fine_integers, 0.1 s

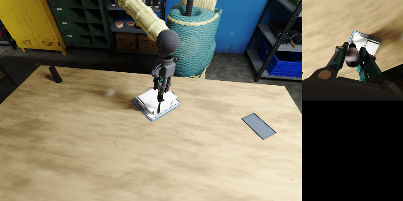R 693 133 221, 4 -5 -100, -38 -93 3, 32. Base. Camera 1216 382 750, -59 -34 -73, -50 87 -1
69345,13267,22117,30403,-5930,758,3246,0,0,0

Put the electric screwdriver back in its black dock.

69300,13295,22599,30409,-5940,767,2279,-4,2,-3
